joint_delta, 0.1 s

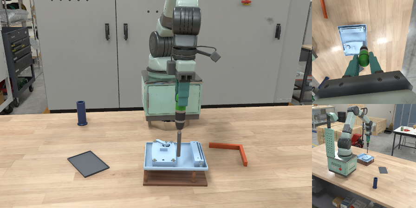R joints -13 30 -21 100 11 53 78, 482 -50 292, -1 -2 -100, 100 0 -1, 31. Camera 1257 -218 573, -93 11 -35, 12 99 1

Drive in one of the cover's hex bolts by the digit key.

R521497498513501490474469
